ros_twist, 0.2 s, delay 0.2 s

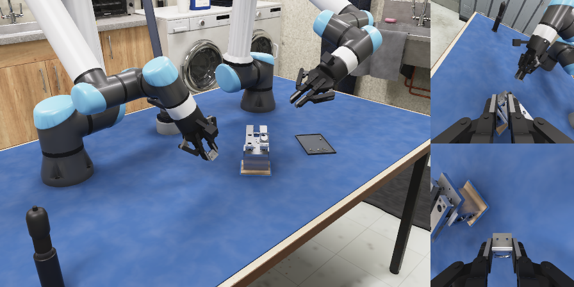R 373 -130 98, 10 45 -89, 1 -89 -46, 25. L 511 89 233, -18 -86 -48, -92 -2 39, 13. Camera 1119 -760 592, -68 59 -44, 67 75 -1

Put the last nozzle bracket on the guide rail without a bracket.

right_twist: {linear: {x: 0.034, y: 0.039, z: 0.031}, angular: {x: 0.42, y: 0.04, z: -0.51}}
right_gripper: {position: 0.015}
left_twist: {linear: {x: 0.017, y: -0.052, z: 0.012}, angular: {x: 0.11, y: 0.31, z: -0.33}}
left_gripper: {position: 0.013}
